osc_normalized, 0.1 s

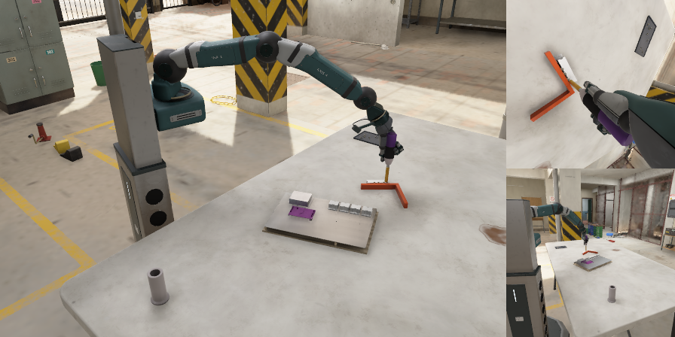R 660 -515 145, 13 -84 -53, 63 48 -61, 0, tips 71 93 78, 22 50 86, 5 42 73. Base. Camera -382 -1406 815, 41 78 -48, 87 -49 -4

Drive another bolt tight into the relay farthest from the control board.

[0.009, -0.006, -0.003, 0.000, 0.000, 0.000, 1.00, 0.000, 0.000, 0.000, 0.000, 0.000, 0.000, 0.000, 0.000, 0.000, 0.000, 0.000, 0.000]
